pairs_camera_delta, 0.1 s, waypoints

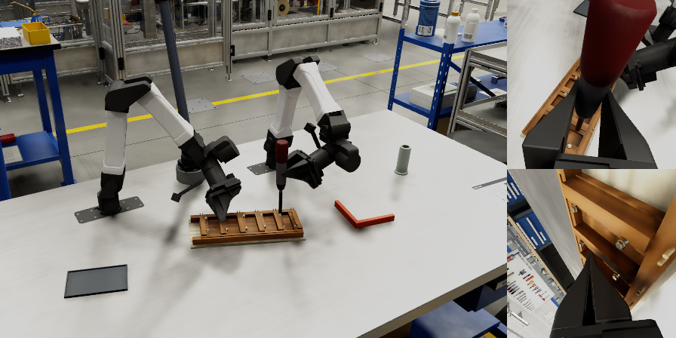R -92 141 1477, 46 83 -31, -22 44 87, 0. L 80 4 1463, -82 53 -22, -48 -41 77, 29. Camera 873, 2 -88 -48

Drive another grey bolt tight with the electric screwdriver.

R: position x=+0 y=+0 z=+0 rotation rx=+0.7 ry=-0.3 rz=+0.0 | L: position x=+0 y=+3 z=+1 rotation rx=+0.1 ry=-0.7 rz=-0.4 grip=-10
